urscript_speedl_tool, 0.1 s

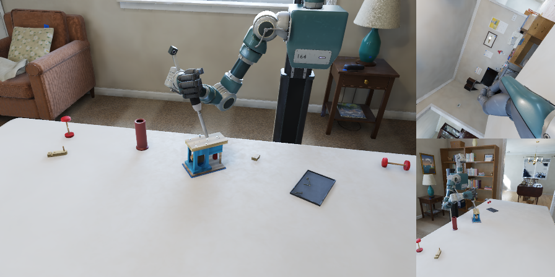R 2 342 929, 84 -28 -47, -51 -6 -86, 0, tips 35 65 102, 20 41 65, 5 40 66, -9 33 65, -22 30 63. Base. Camera 662, 1 51 86, 100 -1 0

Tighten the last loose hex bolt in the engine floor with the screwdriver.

speedl(in_tool([0.015, 0.001, -0.003, 0.00, 0.00, 0.00]), a=5)
rq_move(255)
set_thumb([0.000, 0.000, 0.000])
set_index([0.000, 0.000, 0.000])
set_middle([0.000, 0.000, 0.000])
set_ring([0.000, 0.000, 0.000])
set_little([0.000, 0.000, 0.000])
set_base([0.000, 0.000, 0.00])
